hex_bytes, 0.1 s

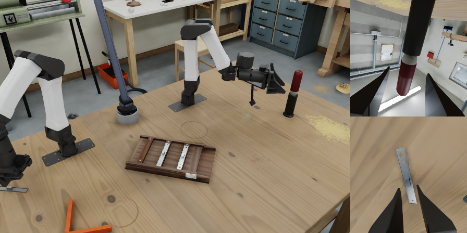R -583 740 687, 1 100 0, 10 0 99, 30. L 460 648 1128, 97 3 -25, 25 0 97, 66. Camera 782, -1 58 82, 100 2 0

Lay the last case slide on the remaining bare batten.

8047F983E800800800AC18008008008008008001F7
